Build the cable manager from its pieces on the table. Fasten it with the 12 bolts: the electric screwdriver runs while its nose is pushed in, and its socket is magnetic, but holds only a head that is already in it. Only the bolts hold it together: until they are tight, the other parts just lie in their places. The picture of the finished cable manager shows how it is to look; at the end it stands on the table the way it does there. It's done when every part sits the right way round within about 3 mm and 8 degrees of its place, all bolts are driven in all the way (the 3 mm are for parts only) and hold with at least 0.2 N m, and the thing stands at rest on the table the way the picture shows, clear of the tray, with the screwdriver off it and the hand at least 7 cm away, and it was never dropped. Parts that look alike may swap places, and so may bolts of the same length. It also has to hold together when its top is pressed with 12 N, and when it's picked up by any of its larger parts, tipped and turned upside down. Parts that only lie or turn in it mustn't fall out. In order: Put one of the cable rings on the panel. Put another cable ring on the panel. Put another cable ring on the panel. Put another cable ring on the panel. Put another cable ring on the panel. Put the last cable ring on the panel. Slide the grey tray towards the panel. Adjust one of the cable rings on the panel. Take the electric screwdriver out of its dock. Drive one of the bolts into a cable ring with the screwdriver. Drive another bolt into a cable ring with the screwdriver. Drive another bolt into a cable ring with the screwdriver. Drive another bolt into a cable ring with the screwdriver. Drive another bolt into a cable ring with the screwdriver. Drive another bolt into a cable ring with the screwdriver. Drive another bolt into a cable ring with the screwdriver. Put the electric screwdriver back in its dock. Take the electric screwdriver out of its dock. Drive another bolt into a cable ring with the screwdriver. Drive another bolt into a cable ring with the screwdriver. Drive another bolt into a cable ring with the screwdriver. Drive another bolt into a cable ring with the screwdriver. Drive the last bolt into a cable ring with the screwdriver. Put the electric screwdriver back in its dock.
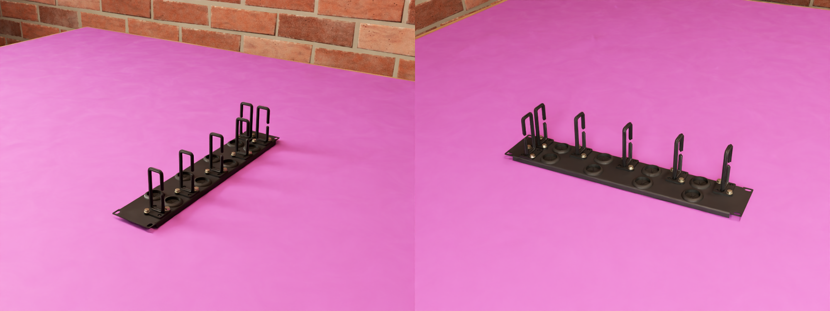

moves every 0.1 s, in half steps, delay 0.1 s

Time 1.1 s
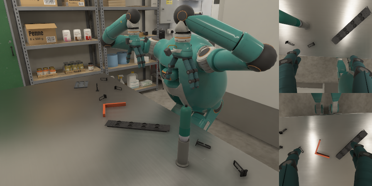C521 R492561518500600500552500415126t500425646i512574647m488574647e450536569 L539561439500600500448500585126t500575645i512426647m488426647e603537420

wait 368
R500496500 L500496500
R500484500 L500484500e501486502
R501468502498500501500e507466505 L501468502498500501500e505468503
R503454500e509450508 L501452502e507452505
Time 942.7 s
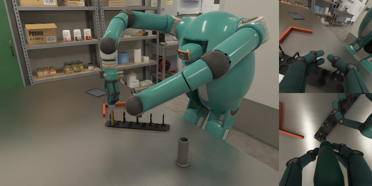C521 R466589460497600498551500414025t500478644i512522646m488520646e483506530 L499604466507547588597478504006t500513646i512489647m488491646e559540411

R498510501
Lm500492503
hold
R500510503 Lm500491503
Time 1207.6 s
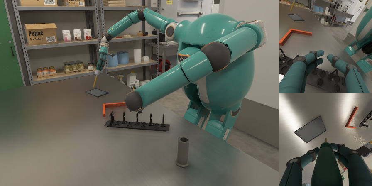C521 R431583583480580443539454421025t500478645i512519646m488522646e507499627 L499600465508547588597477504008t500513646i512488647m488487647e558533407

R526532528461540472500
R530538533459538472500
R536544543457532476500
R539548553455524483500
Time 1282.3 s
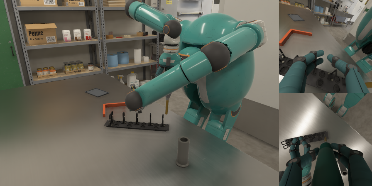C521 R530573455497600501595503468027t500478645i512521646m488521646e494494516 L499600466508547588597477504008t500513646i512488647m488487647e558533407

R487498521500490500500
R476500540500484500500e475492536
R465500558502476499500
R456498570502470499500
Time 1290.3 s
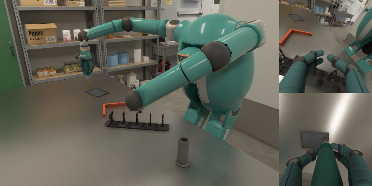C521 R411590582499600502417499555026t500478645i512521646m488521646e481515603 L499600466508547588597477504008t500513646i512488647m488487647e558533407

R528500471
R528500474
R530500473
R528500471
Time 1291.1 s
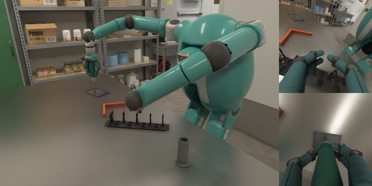C521 R423590570500600501414499551026t500478645i512521646m488521646e484511607 L499600466508547588597477504008t500513646i512488647m488487647e558533407

R528500474
R525500474
R521500478
R514500486
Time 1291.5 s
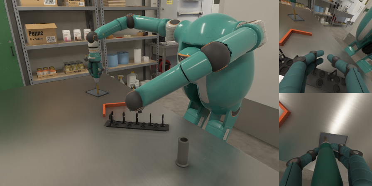C521 R429590565500600501414499551026t500478645i512521646m488521646e485510609 L499600466508547588597477504008t500513646i512488647m488487647e558533407

R508500494
hold
hold
hold
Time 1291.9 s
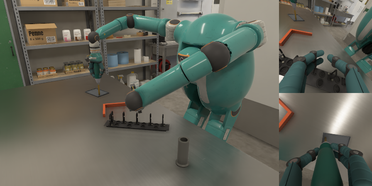C521 R431590563500600501414499551026t500478645i512521646m488521646e486510609 L499600466508547588597477504008t500513646i512488647m488487647e558533407

Re502562519
hold
R499500506500502500500
hold
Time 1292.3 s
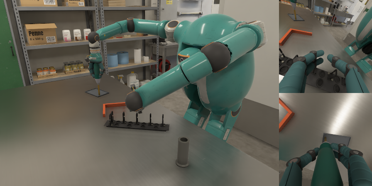C521 R431590562500600501414499551026t500478645i512521646m488521646e486517611 L499600465508547588597477504008t500513646i512488647m488487647e558533406

hold
hold
hold
hold
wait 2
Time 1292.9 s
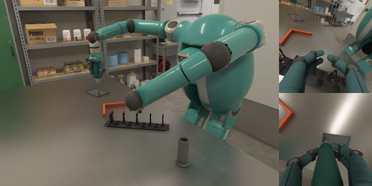C521 R431590563500600501414500551026t500478645i512521646m488521646e486518611 L499600466508547588597477504008t500513646i512488647m488487647e558533407

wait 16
R503500497
R503502495
R505502493
R508502494
R508500494500496500500
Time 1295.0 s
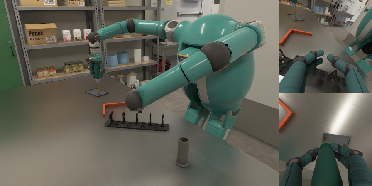C521 R432590562500600501414499551026t500478645i512521646m488521646e486518611 L499600466508547588597477504008t500513646i512488647m488487647e558533407

R507500496500490500500
R506500498499482498500
R503500497499478498500
R503494497499478498500
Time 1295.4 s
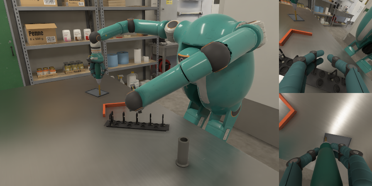C521 R433590561499600501411499545026t500478645i512521646m488521646e486518612 L499600466508547588597477504008t500513646i512488647m488487647e558533407

R503488500499482498500
R503478503
R501470507499502498500
R500468513497518500500
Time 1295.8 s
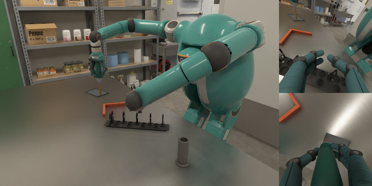C521 R434588561500600501406499533026t500478645i512521646m488521646e487517612 L499600466508547588597477504008t500513646i512488647m488487647e558533406

R498472517496532501500
R497480515496548501500
R493486514493558501500
R493492514493564501500i500480493
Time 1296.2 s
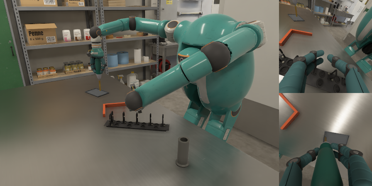C521 R433583564499600499415500553026t500478645i512521646m488521646e489514615 L499600466508547588597477504008t500513646i512488647m488487647e558533406

R493492514493566501500
R496492514492564499500
R495490512492564499500
R495492512490566498500
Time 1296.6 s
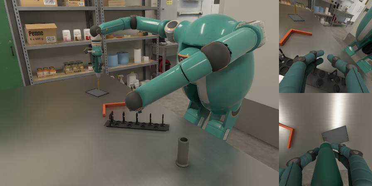C521 R432581567497600493450505586026t500478645i512521646m488521646e491512617 L499600466508547588597477504008t500513646i512488647m488487647e558533406

R493492511490566498500
R493490511491564495500
R495490509489564496500
R496492511488564495500
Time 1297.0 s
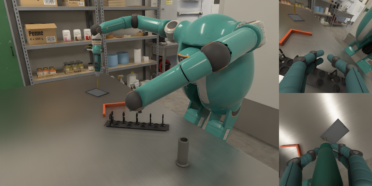C521 R430580569495599487503513599026t500478645i512521646m488521646e494510620 L499600466508547588597477504008t500513646i512488647m488487647e558533406

R496492511489564493500
R495492512488564492500
R495494509485564491500
R495496509487564490500
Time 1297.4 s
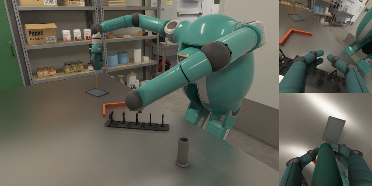C521 R429579571493598481549520585026t500478645i512521646m488521646e496509622 L499600466508547588597477504008t500513646i512488647m488487647e558533406

R495496509487564490500
R496496511485564489500
R498498510484564487500
R498498510483564486500
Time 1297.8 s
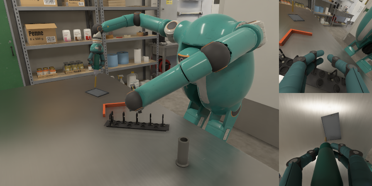C521 R428578573490597476580522556026t500478645i512521646m488521646e498508623 L499600466508547588597477504008t500513646i512488647m488487647e558533406

R498498510483562486500
R499498511482562484500
R500500510482562484500i500479492
R499502508480560482500
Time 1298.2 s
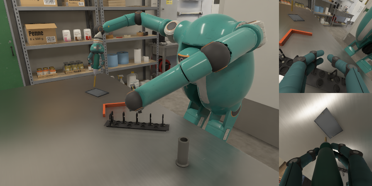C521 R427578575487594467599515504026t500478645i512521646m488521646e501505625 L499600466508547588597477504008t500513646i512488647m488487647e558533406

R500502510479558481500
R500502510479556481500
R502502509478556479500
R505504509477556478500
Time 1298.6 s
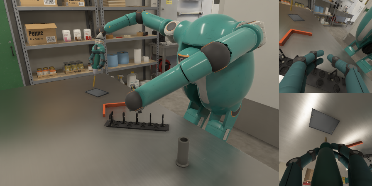C521 R427579577485590459592498461026t500478645i512521646m488521646e503504626 L499600466508547588597477504008t500513646i512488647m488487647e558533406

R505508512477556478500
R507510512475554476500
R509510514474552475500
R510512515473552473500
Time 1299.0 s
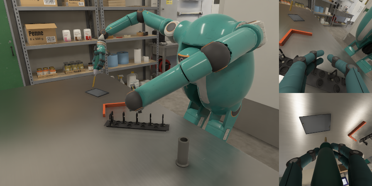C521 R428581579482585451570477433026t500478645i512521646m488521646e505503627 L499600466508547588597477504008t500513646i512488647m488487647e558533406

R513516515470550473500
R516518516467548473500
R519520520466546471500
R523524525464542472500
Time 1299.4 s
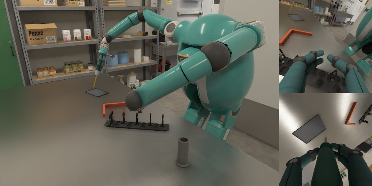C521 R430584582478577441534449421026t500478645i512521646m488521646e507501628 L499600466508547588597477504008t500513646i512488647m488487647e558533406

R527528530463538474500
R531534531464532475500
R535538536465526480500
R537538542464520485500
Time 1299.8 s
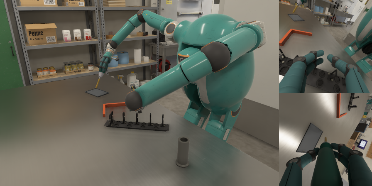C521 R436591588474565429499426433026t500478645i512521646m488521646e507503629 L499600466508547588597477504008t500513646i512488647m488487647e558533406

R540540545465514490500
R537542542471510496500
R534544534476506499500e483552498
R522542523484504500500 Le500500503
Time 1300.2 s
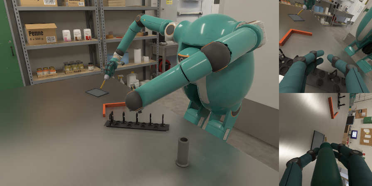C521 R444599597469548418486412454026t500478645i512521646m488521646e505512630 L499600466508547588597477504008t500513646i512488647m488487647e558533407

R509534511493502501500
R502520506
R501518502
R497502500500500500500
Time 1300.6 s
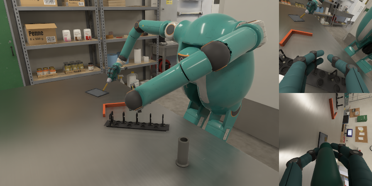C521 R447607600468542415486409461026t500478645i512520646m488521646e503521630 L499600466508547588597477504008t500513646i512488647m488487647e558533407

R499498498
hold
hold
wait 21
R498498494
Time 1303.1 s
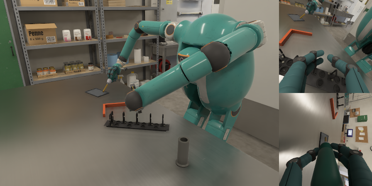C521 R447608600468542415486409461026t500478645i512520646m488521646e502521630 L499600466508547588597477504008t500513646i512488647m488487647e558533407

R496498485
R492498475
R490498469
R491502474
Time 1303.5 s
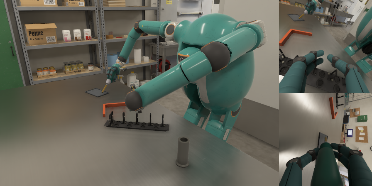C521 R445608595468542415486409461026t500478645i512520646m488521646e502521629 L499600466508547588597477504008t500513646i512488647m488487647e558533407

R493508485
R495512491t500527487
R495508491
R494504489
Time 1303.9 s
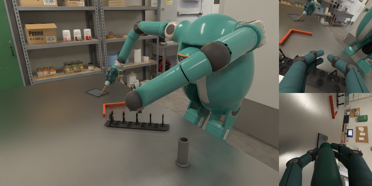C521 R444610593468542415486409461026t500478645i512520646m488521646e501522629 L499600466508547588597477504008t500513646i512488647m488487647e558533407

R495500488
R500498487
R501498486
R500500490
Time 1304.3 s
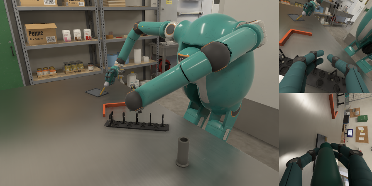C521 R443610590468542415486409461026t500478645i512520646m488521646e501523628 L499600466508547588597477504008t500513646i512488647m488487647e558533407

R499502493e492498494
R499502493 Le500500500
R498500494
R496496498506494511500i500481493m500479492
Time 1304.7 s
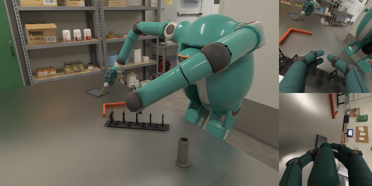C521 R443610588468541415486409461026t500477645i512520646m488521646e500523627 L499600466508547588597477504008t500513646i512488647m488487647e558534406

R502508499513486525500
R499502498516478541500
R500500500519474552500t500528487
R502500499512482534500
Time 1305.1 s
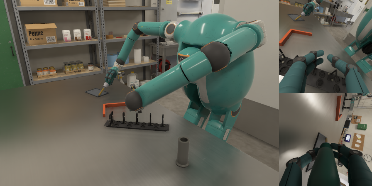C521 R442611588468542415511413453026t500477645i512520646m488521646e500523628 L499600466508547588597477504008t500513646i512488647m488487647e558533407

R503496497500500497500
R502494496488518463500
R502494496480528444500
R500494497477532434500
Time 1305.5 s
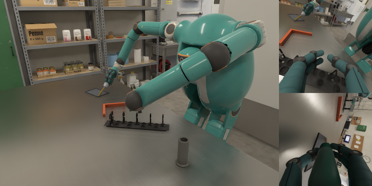C521 R443611588468542415503411455026t500477645i512520646m488521646e500523628 L499600466508547588597477504008t500513646i512488647m488487647e558533407

R499494498475532432500
R498496501477532434500
R498498501476530437500
R497500503487520462500
